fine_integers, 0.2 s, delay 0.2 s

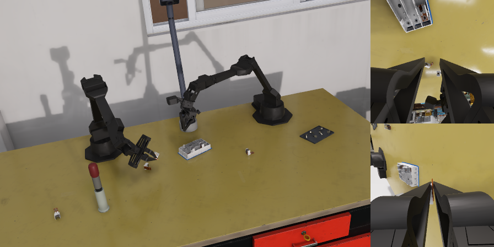R 361 -239 91, -23 68 -70, 36 -61 -71, 3. L 285 -77 173, 13 -39 -91, 99 5 12, 23. Camera 1875 -343 1095, -86 15 -49, 23 97 -10
36058,-23898,9139,-22800,-5480,834,260,28457,-7693,17308,19202,19742,-2731,2252

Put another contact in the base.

33320,-15169,10499,-20835,-3867,1277,0,28603,-7944,17612,19429,19315,-2671,2252
